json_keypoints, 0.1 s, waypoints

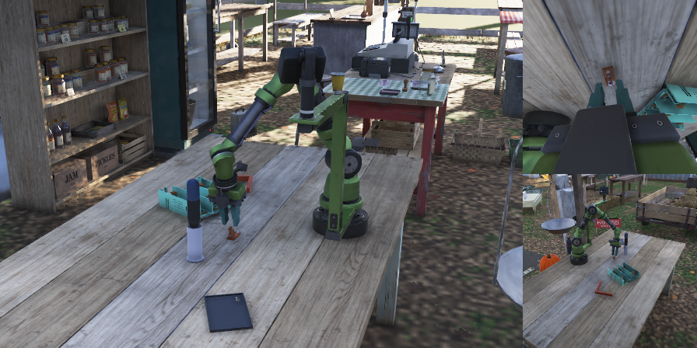R 281 193 61, 0 -26 -97, 100 0 1, 24. Camera -346 1702 771, 32 -89 -33, -94 -34 1
{"arm": {"points": [280.6, 224.6, 177.1, 259.2, 193.4, 61.1, 303.2, 193.3, 61.3]}}

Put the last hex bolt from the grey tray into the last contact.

{"arm": {"points": [259.0, 266.1, 205.0, 237.9, 231.8, 89.5, 285.7, 236.0, 89.5]}}
